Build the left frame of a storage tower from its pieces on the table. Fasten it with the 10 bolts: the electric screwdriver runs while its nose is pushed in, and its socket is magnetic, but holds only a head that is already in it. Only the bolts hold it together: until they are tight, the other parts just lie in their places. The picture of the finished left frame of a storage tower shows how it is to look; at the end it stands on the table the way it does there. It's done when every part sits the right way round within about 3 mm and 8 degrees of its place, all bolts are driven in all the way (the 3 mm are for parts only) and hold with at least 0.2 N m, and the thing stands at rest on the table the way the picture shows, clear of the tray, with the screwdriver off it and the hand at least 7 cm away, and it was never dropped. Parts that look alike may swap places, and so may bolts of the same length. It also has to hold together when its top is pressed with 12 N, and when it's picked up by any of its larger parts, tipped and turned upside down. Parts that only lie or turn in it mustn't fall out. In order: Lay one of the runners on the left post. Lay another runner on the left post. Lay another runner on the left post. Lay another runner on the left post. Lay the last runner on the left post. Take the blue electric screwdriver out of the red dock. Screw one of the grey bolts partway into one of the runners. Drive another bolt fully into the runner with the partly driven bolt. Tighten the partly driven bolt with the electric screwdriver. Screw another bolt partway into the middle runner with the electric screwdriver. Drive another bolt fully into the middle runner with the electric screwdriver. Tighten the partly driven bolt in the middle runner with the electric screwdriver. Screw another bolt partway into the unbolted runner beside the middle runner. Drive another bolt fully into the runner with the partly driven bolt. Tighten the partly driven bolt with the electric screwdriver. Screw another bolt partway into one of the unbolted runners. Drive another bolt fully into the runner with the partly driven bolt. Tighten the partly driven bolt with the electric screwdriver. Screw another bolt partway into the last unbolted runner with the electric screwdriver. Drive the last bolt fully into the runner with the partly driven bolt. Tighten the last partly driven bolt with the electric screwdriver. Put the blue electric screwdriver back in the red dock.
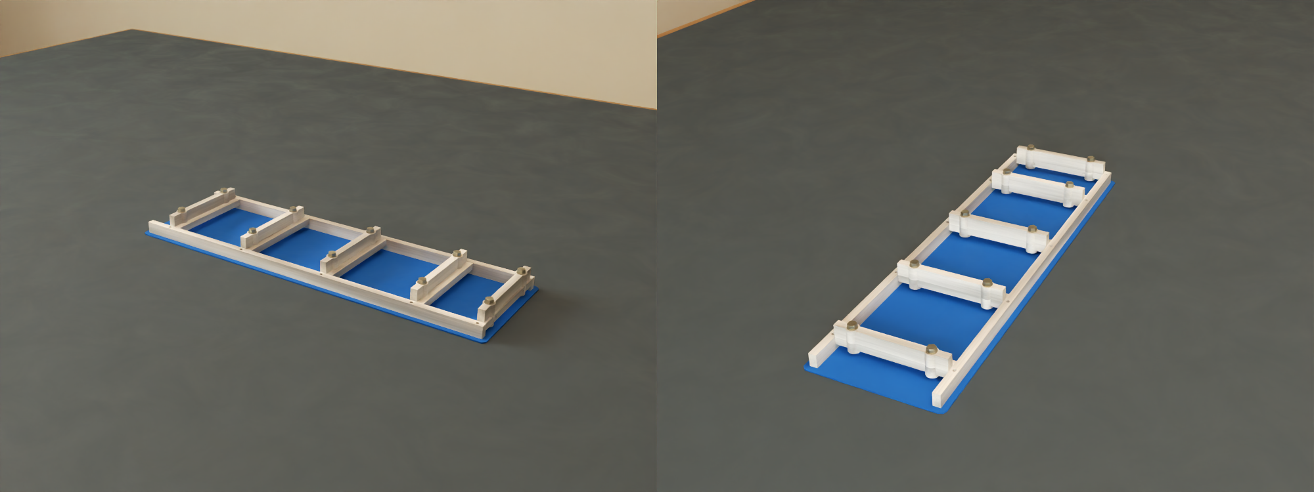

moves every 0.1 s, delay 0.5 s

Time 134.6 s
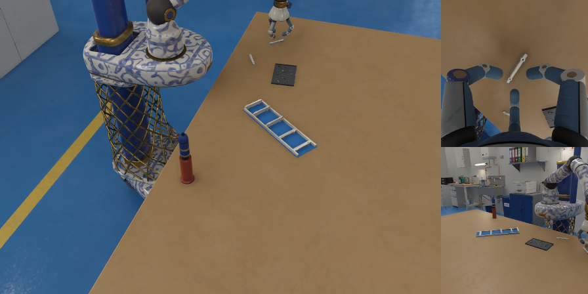C544 R570750693499600500538501407043t500470633i525515632m474515632e509643662

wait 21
Rt500501500
Rt500502500i499499500m501499500
R500501499t500506498i494496497m507496497
R500503499t500510495i487492493m513492493
R501504498t500516492i480488487m520488487
R501505497500499500500t500513494i484491490m516491490
R501507496t500511496i488493494m512493494
R501508496500499500500t500490507i512507510m488507510
R501509497i513509511
R500510498
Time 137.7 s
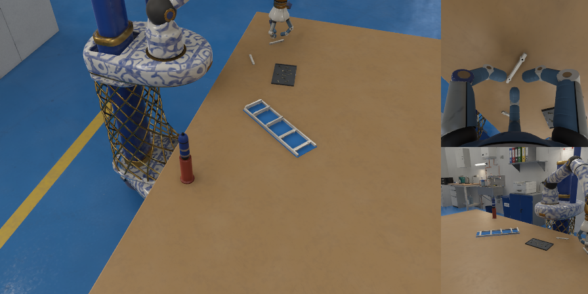C544 R570751692499600500538500408023t500479629i517509628m484509628e509643662

R500511499t500496502
R500510499
R500508500m499501501
R500506500
R500504500
